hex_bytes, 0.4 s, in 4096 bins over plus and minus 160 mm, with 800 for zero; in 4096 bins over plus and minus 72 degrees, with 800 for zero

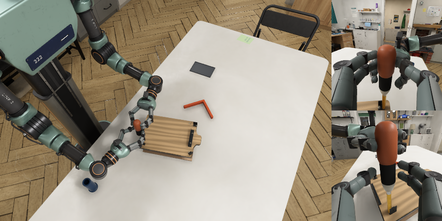R -175 880 478, 62 6 78, 79 -2 -62, 39, tips 0 -28 145, 12 28 146, -12 28 147. L -167 832 490, -31 1 -95, -95 0 31, 28, tips 0 22 145, 12 -23 146, -12 -23 146. Base. Camera 1088, -4 83 56, 100 5 0

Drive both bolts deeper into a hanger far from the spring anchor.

82E8007FD800800800A848007F2805800800800800800800827803803800800800E57800800800800800800800800800800800800
